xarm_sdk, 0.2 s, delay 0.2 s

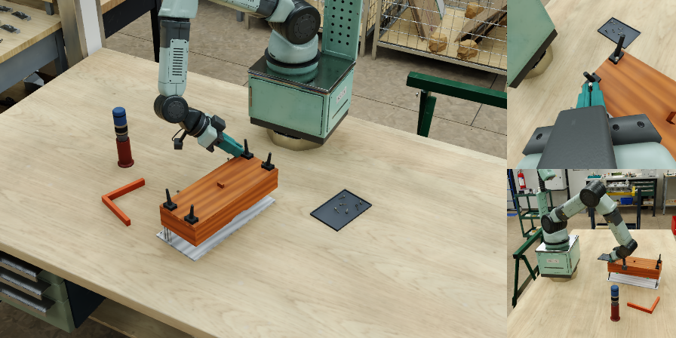R 337 -29 139, -45 60 -67, 80 60 0, 6. Camera 1664 733 1239, -70 -38 -61, -47 88 0
arm.set_servo_cartesian([337.0, -28.7, 139.0, -179.7, -48.1, 126.4])
arm.set_gripper_position(54)

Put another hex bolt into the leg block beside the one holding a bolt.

arm.set_servo_cartesian([337.7, -30.1, 138.4, -179.6, -48.2, 126.4])
arm.set_gripper_position(0)
